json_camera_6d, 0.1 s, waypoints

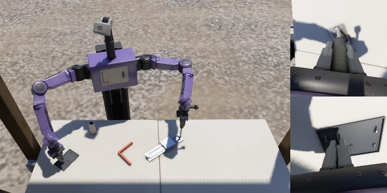R -576 428 1648, 9 75 66, 56 -59 59, 8. L 257 183 1673, 2 72 69, 6 69 -72, 29. Base. Camera 1486, -2 -72 -70
{"right": {"position": [-0.576, 0.428, 1.648], "rotation": [-0.823, -0.316, 0.472, 0.561, -0.585, 0.585], "gripper": 0.008}, "left": {"position": [0.257, 0.183, 1.673], "rotation": [0.998, -0.055, 0.030, 0.060, 0.691, -0.720], "gripper": 0.029}, "base": [0.000, 0.000, 0.000]}

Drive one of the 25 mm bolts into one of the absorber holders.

{"right": {"position": [-0.576, 0.428, 1.648], "rotation": [-0.823, -0.316, 0.472, 0.561, -0.586, 0.585], "gripper": 0.009}, "left": {"position": [0.257, 0.185, 1.677], "rotation": [0.998, -0.053, 0.033, 0.060, 0.694, -0.717], "gripper": 0.000}, "base": [0.000, 0.000, 0.001]}
